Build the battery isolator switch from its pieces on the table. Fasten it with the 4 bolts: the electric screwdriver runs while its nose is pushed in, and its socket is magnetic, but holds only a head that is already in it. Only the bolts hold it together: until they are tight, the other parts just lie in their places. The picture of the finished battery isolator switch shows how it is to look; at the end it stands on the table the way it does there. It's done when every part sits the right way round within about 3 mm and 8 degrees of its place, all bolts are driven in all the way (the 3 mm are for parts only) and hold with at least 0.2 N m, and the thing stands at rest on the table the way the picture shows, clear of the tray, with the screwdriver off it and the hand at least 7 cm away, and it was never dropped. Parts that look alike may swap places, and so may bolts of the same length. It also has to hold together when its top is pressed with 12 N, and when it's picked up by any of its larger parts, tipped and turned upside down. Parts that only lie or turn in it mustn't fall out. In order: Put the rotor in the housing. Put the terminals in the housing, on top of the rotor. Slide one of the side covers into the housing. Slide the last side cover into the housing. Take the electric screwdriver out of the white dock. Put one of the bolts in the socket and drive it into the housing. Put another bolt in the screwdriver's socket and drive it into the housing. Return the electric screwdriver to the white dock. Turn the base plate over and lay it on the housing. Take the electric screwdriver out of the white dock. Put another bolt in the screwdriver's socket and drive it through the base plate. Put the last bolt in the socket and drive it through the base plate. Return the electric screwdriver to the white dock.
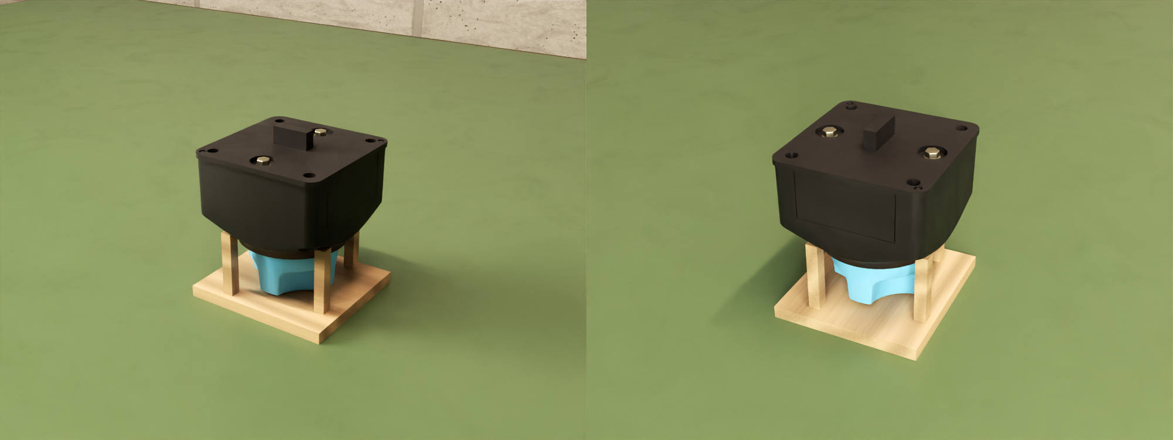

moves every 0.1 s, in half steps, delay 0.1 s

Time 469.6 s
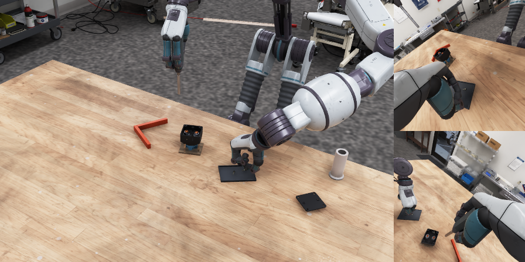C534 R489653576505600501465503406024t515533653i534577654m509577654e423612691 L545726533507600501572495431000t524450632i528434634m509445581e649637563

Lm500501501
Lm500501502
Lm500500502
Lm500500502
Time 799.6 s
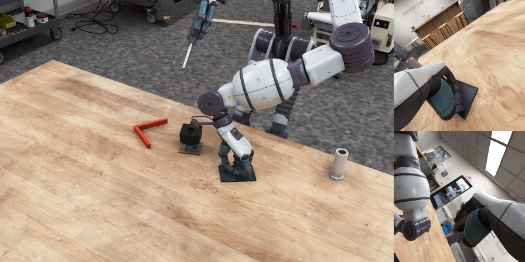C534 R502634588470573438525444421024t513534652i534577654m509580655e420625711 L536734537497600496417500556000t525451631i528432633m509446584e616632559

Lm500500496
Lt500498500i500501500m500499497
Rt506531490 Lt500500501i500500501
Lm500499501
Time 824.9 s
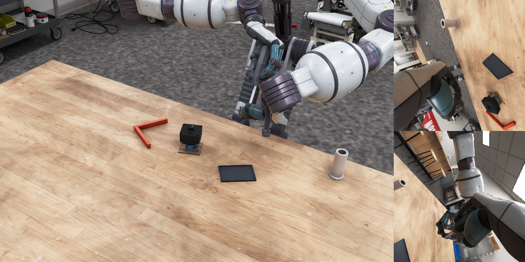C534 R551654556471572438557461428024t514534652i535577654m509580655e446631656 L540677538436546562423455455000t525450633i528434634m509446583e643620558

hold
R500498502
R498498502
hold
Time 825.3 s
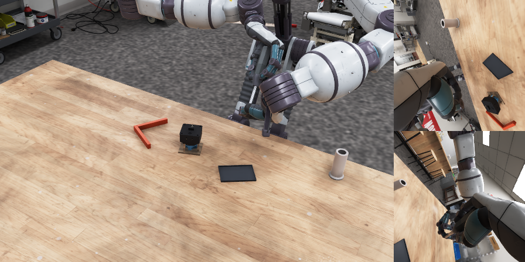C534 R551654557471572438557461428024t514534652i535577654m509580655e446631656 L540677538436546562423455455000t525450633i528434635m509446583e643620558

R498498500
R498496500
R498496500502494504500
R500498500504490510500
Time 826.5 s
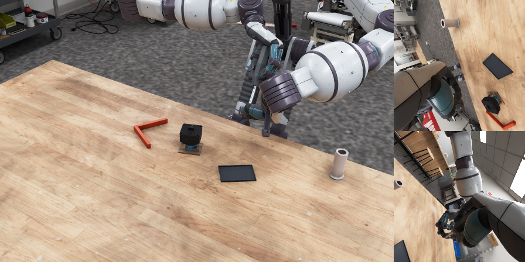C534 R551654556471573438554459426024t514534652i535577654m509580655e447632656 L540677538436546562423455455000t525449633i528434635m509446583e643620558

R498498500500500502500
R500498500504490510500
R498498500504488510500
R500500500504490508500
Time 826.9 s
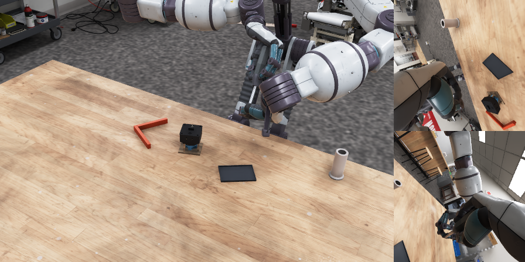C534 R551654556470572438554459426024t514534652i535577654m509580655e447634656 L540677538436546562423455455000t525449633i528434635m509446583e643620558

R500500500
hold
hold
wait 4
R500498502
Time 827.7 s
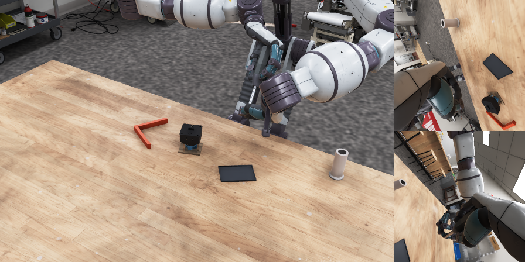C534 R551654556471573438557461428024t514534652i535577654m509580655e446631657 L540677538436546562423455455000t525449633i528434635m509446583e643620558

R502494504
R504490506e500490498
R506486510
R506484508 Lt501498499
R504486506 Lt500498499
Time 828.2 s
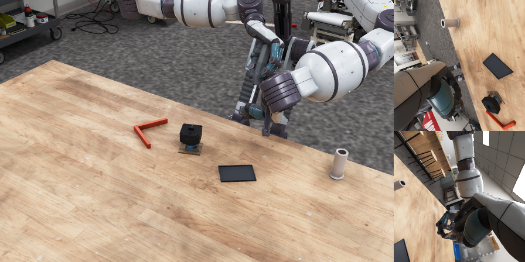C534 R551653557471573438557461428024t514534652i535577654m509580655e446630656 L540677538436546562423455455000t524449633i528434634m509446583e643620558

R502486500 Lt500497498i500502499
R500498500 L500500500i500503499m500499499
Lm500499497
hold
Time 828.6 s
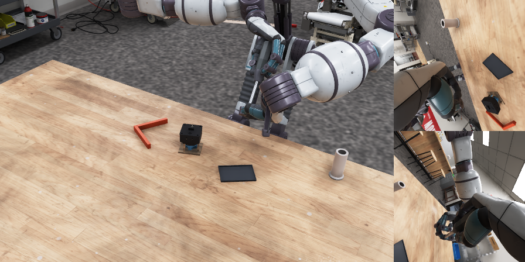C534 R552651558471573438557461428024t514534652i535577654m509580655e446629656 L540677538436546562423455455000t524449633i528435634m509446583e643620558

Lt501496498
Lm500500499
Lm500500499
hold
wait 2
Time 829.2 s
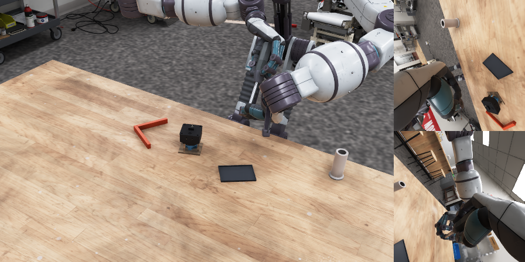C534 R552651558471573438557461428024t514534652i535577654m509580655e446629656 L540677538436546562423455455000t524449633i528435634m509445579e643620558

hold
hold
hold
hold
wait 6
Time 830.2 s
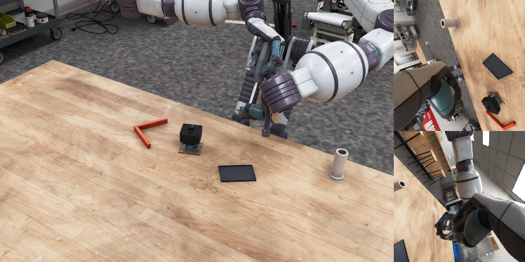C534 R552651558471573438557461428024t514534652i535577654m509580655e446629656 L540677538436546562423455455000t524449633i528435634m509445579e643620558

hold
hold
hold
hold
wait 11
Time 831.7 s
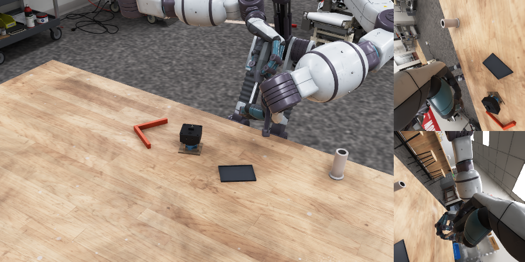C534 R552651558471573438557461428024t514534652i535577654m509580655e446629656 L540677538436546562423455455000t524449633i528435634m509445579e643620558

hold
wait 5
R502494504
R500492508
R492492510504500498500 L504496498
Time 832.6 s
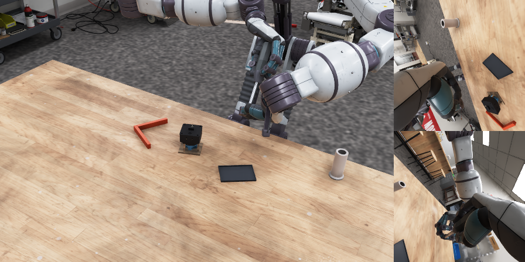C534 R552651558471573438557461428024t514534652i535577654m509580655e446629656 L540677538436546562423455455000t524449633i528435634m509445579e643620558

R478494512510500496500 L508494494
R458498513516502492500 L514490488
R438506513522502488500e459474547 L516488484498504500500
R416520508530502485500 L516488484492510502500t500499499i500500499m500500503
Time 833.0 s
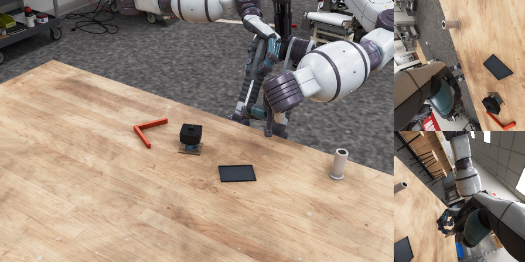C534 R549651560472576441556463426024t514534652i535577654m509580655e443627659 L542676537436546562423455455000t524449633i528435634m509445579e644619558

R402526504536502483500 L514490488486520502500t500505500i499495501m500501508
R400532504536502481500e453466567 L508500498478530504500t500509501i499491501m500500510
R404532506536502481500 L500508508470540507500m500501511
R404530504534502481500 L496512514466546507500t500505500
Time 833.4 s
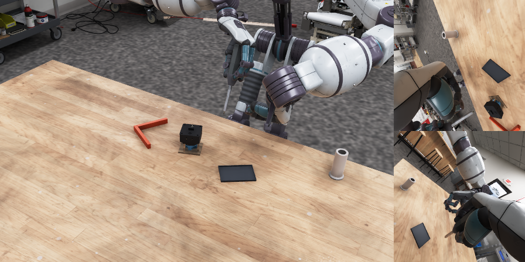C534 R532656562480589459552474418024t514534652i535577654m509580655e433621672 L545674534442549565420451465000t524451633i528432635m509445584e643617558

R406528502534502483500 L496514518464548507500t500502500
R408530504534502483500 L494516520462548507500
R414532506532502483500 L494518522462550507500e510480500
R430536505524502487500 L495518524462550509500
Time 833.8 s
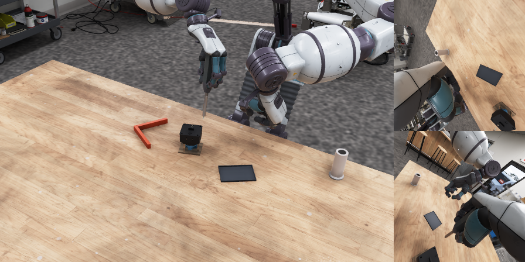C534 R511664564493599485548490413024t514534652i535577654m509580655e427617682 L545678538463564567419442511001t524458633i527426635m509446593e643614557

R450538503518500492500e494504512 L495516524462550509500
R474538501510500496500 L495518524462548509500
R488534498 L495514524464548509500
R498526500 L497514524464548509500e522486504
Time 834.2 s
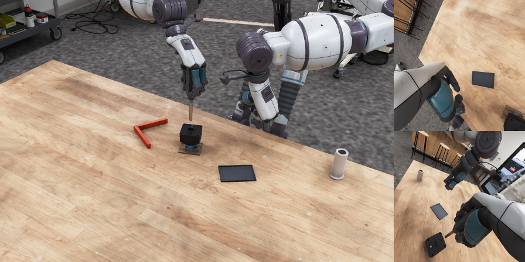C534 R500672566500600498548498412024t514534652i535577654m509580655e426618685 L545682542480578559432445549001t524458633i527426635m509446593e646611557

R500514500t507530491 L499518526462548509500
R500502500 L497518528462550509500
L499518528464548509500
L499516524468542507500
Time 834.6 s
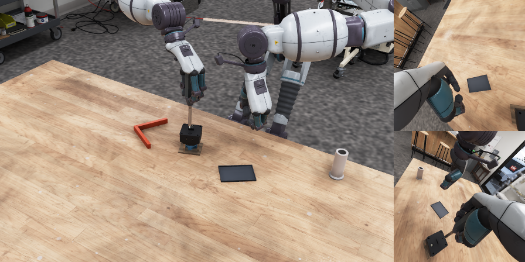C534 R499677565500600498547499412024t514534652i535577654m509580655e426620686 L545687546495592539462462584001t524458633i527426635m509446593e651609558

L500514520474534507500e524498505
L500512514482524504500
L500506508488516504500
hold
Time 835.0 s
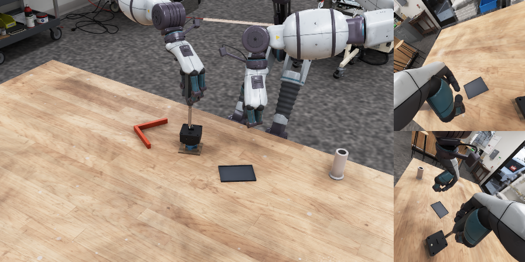C534 R499677565500600498547499412024t514534653i535577654m509580655e426620686 L545690549499598521487479597001t524458633i527426635m509446593e656609559

L500502502498502502500
hold
Rm499483493
hold
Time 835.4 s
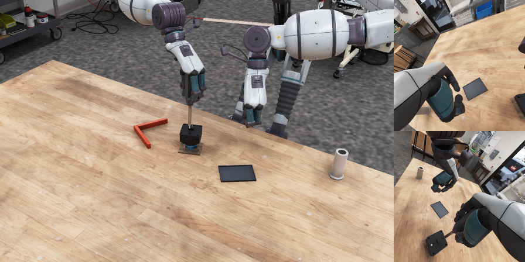C534 R499677565500600498547499412024t514534653i535577654m509580655e426620686 L544691550498598519491481598001t524458633i527426635m509446593e657610560

hold
hold
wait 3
Rt506531490
hold
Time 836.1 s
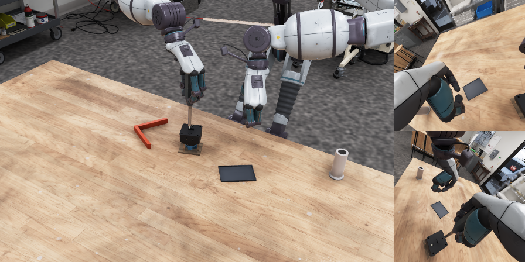C534 R499677565500600498547499412024t514534653i535577654m509580655e426620686 L544691550498598519491481598001t524458633i527426635m509446593e657610560

hold
hold
hold
hold
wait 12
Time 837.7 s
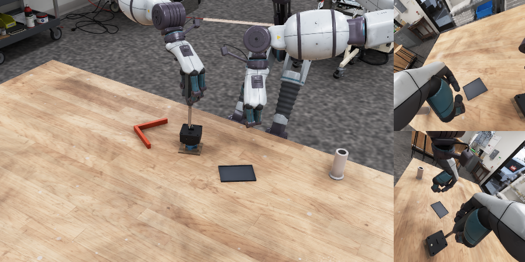C534 R499677565500600498547499412024t514534652i535577654m509580655e426620686 L544691550498598519491481598001t524458633i527426635m509446593e657610560

hold
hold
hold
hold
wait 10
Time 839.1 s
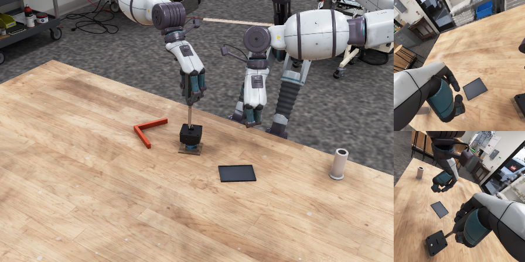C534 R499677565500600498547499412024t514534652i535577654m509580655e426620686 L544690550498598519491481598001t524458633i527426635m509446593e657610560

hold
hold
hold
hold
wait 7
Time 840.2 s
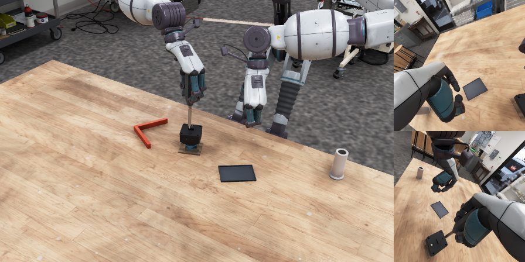C534 R499677565500600498547499412024t514534652i535577654m509580655e426620686 L544691550498598519491481598001t524458633i527426635m509446593e657610560

hold
hold
hold
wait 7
R502500500
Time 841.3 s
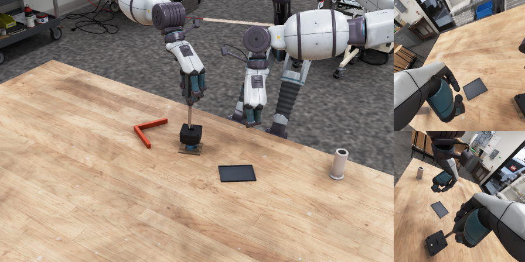C534 R499677565500600498547499412024t514534652i535577654m509580655e426620686 L544691550498598519491481598001t524458633i527426635m509446593e657610560

R502504500
R502508500
R502512500
R502514500
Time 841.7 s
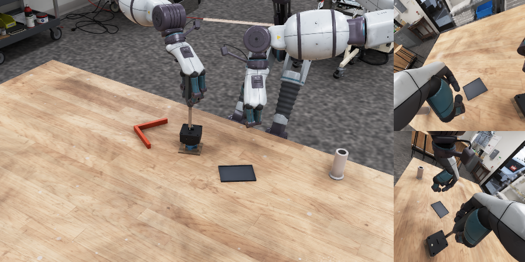C534 R500678565500600498547499412024t514534652i535577654m509580655e426621685 L545691550498598519491481598001t524458633i527426635m509446593e657610560

R500514500
R500510500
R500506502
R500502502
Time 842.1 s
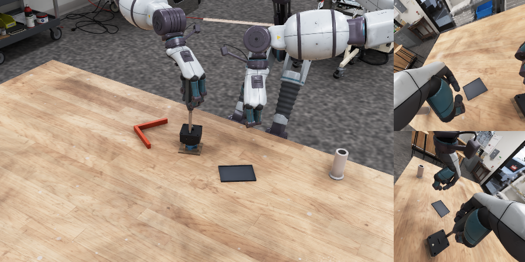C534 R500681565500600498547499412024t514534652i535577654m509580655e427623685 L544691550498598519491481598001t524458633i527426635m509446593e657610560

hold
hold
hold
hold
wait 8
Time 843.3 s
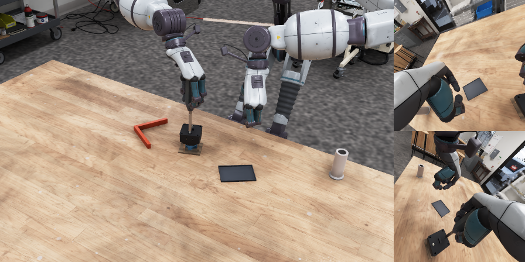C534 R500682565500600498547499412024t514534652i535577654m509580655e427623686 L544691550498598519491481598001t524458633i527426635m509446593e657610560

hold
Ri497485494
hold
hold
Ri497486495
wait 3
Rt507531490
hold
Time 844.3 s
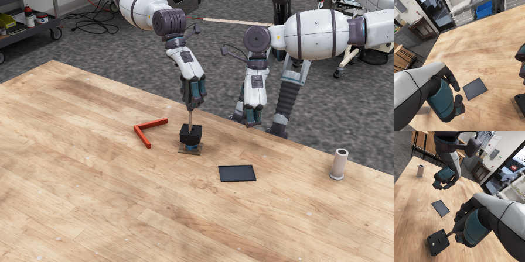C534 R500682565500600498547499412024t514534652i535576654m509580655e427623686 L544691550498598519491481598001t524458633i527426635m509446593e657610560

hold
hold
hold
hold
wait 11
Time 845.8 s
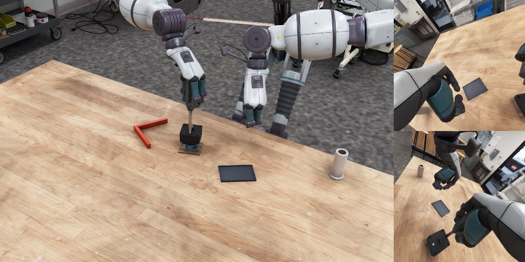C534 R500682565500600498547499412024t514534652i535576654m509580655e427623686 L544691550498598519491481598001t524458633i527426635m509446593e657610560

hold
hold
hold
hold
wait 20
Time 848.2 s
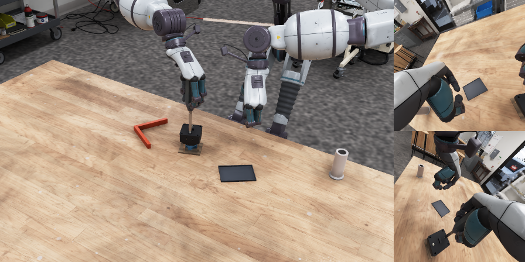C534 R500682565500600498547499412024t514534652i535576654m509580655e427623686 L544691550498598519491481598001t524458633i527426635m509446593e657610560

hold
R500500500
R500502500
R500502500
R500502500t508531490
R500502500
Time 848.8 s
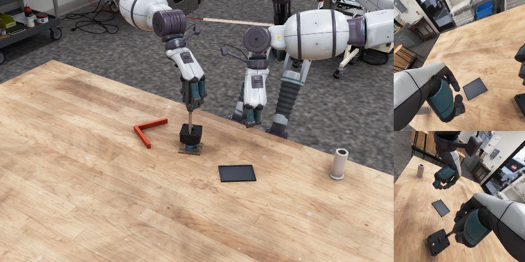C534 R500682565500600498547499412024t514534652i535576654m509580655e427624686 L544691550498598519491481598001t524458633i527426635m509446593e657610560

R500504500
Rt507531490m499484493
hold
hold
hold
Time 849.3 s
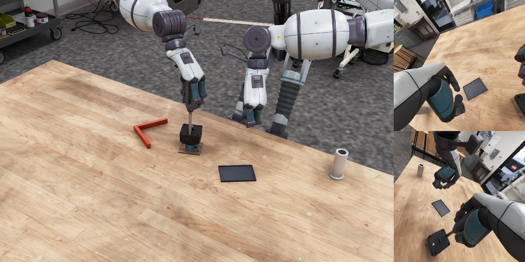C534 R500683565500600498547499412024t514534652i535577654m508580654e427624685 L545690550498598519491481598001t524458633i527426635m509446593e657610560

hold
hold
hold
hold
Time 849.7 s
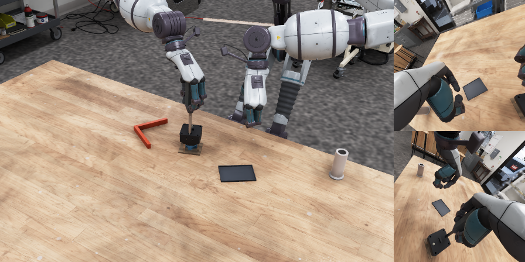C534 R500684565500600498547499412024t514534653i535577654m508580654e427624685 L544691550498598519491481598001t524458633i527426635m509446593e657610560

hold
hold
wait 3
Rt506531490
hold
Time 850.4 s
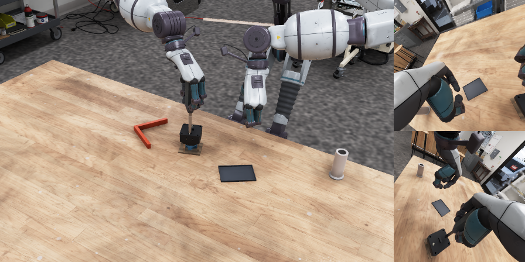C534 R500683565500600498547499412024t514534653i535577654m508580654e427624686 L544691550498598519491481598001t524458633i527426635m509446593e657610560

hold
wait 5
Ri496485494
hold
hold
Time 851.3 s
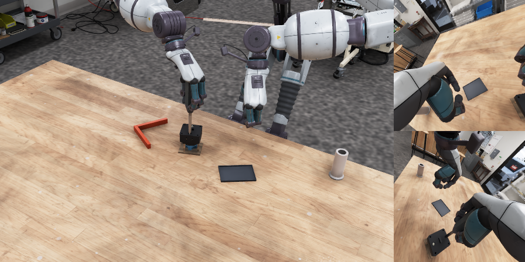C534 R500683565500600498547499412024t514534652i534577654m508580654e427624686 L544690550498598519491481598001t524458633i527426635m509446593e657610560

hold
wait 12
Rt506531490
hold
hold
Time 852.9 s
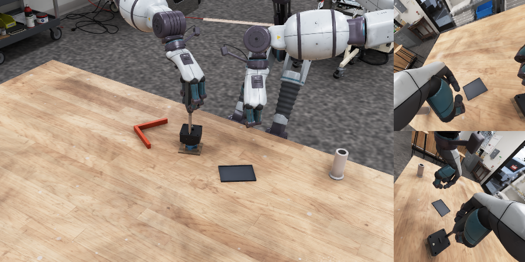C534 R500683565500600498547499412024t514534652i534577654m508580654e427624686 L544690550498598519491481598001t524458633i527426635m509446593e657610560

hold
hold
hold
hold
hold
hold
hold
hold
hold
hold
hold
hold
Rt506531490
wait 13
R500494500
Rt505531490
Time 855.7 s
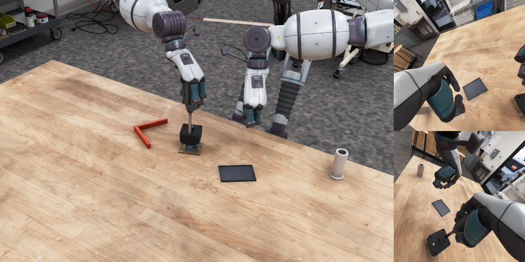C534 R500683565500600498547499412024t513534652i534577654m508580654e427624686 L544691550498598519491481598001t524458633i527426635m509446593e657610560

hold
R498498498
hold
hold
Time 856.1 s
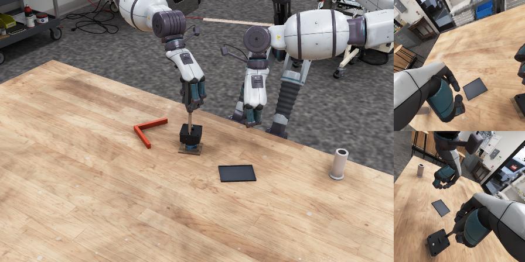C534 R500683565500600498547499412024t513534652i534577654m508580655e427624685 L545690550498598519491481598001t524458633i527426635m509446593e657610560

hold
R502496502
R502498502e498492500
R502498502t507530491
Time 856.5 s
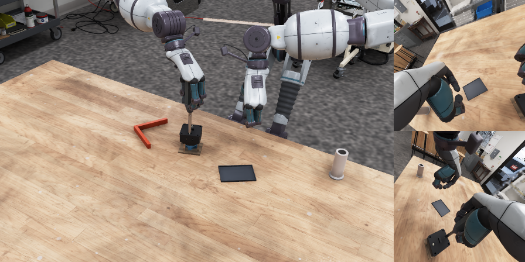C534 R500683565500600498547499412024t513534652i534577654m508580655e427624685 L544691550498598519491481598001t524458633i527426635m509446593e657610560

R500500500
hold
hold
hold
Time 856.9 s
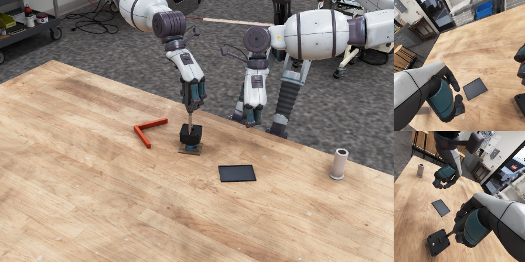C534 R500683565500600498547499412024t513534652i534577654m508580654e427623685 L544690550498598519491481598001t524458633i527426635m509446593e657610560

hold
hold
hold
hold
hold
hold
Rt506531490
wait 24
Rt507531490
hold
hold
hold
hold
hold
hold
hold
hold
hold
hold
hold
hold
hold
hold
hold
hold
hold
hold
hold
Ri498485495
hold
hold
hold
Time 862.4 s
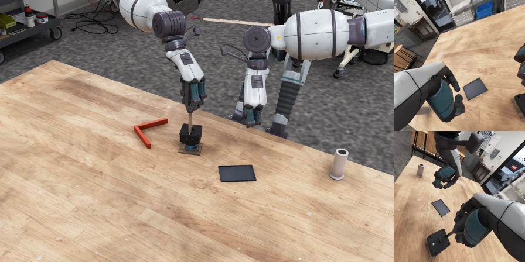C534 R500683565500600498547499412024t513534652i535576654m508580655e427623685 L544691550498598519491481598001t524458633i527426635m509446593e657610560

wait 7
R500502500i496486495
R500510500
R500516500t507531490
R500516500
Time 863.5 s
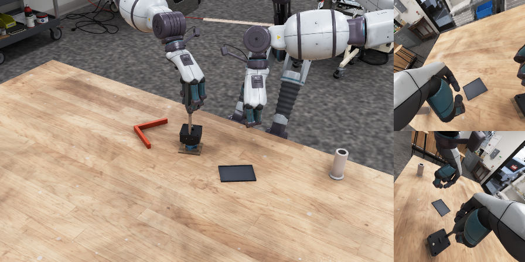C534 R500684565500600498547499412024t513534652i535576654m508580655e427624685 L545690550498598519491481598001t524458633i527426635m509446593e657610560

R500518500
R500518500
R498516502
R498518502
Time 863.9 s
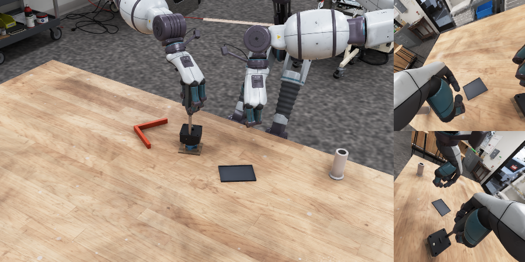C534 R500685565500600498547498412024t513534652i534576654m508580654e427625685 L545690550498598519491481598001t524458633i527426635m509446593e657610560

R498520502
R498522502
hold
R496524500t511532489
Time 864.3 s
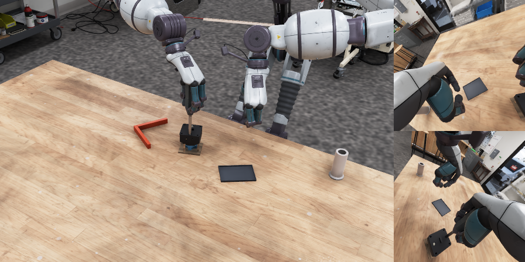C534 R500685565500600498547498412024t513534652i534576654m508580654e427625685 L545690550498598519491481598001t524458633i527426635m509446593e657610560

hold
R498526502
hold
R498528502
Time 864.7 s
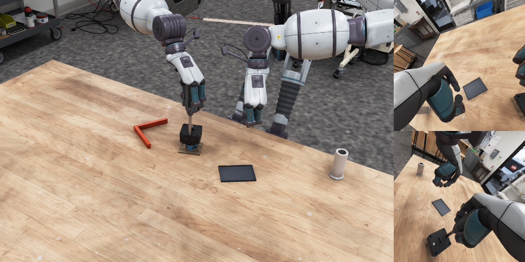C534 R500686565500600498547498412024t514534652i534577654m508579654e427625685 L545690550498598519491481598001t524458633i527426635m509446593e657610560

hold
R498530500
R498532500
R498532502
